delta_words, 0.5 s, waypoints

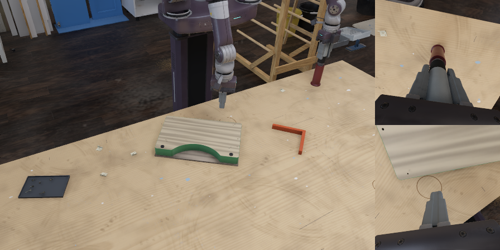R 135 798 1145, 0 100 0, -98 0 19, 0. L 626 741 1457, -1 100 0, 89 1 45, 32. Base. Camera 899, 0 62 78, 100 1 0

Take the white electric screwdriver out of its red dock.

R right 40 up 14 away 31 cw 28 open 24 L left 2 up 77 tipaway 0 close 10 B500501500
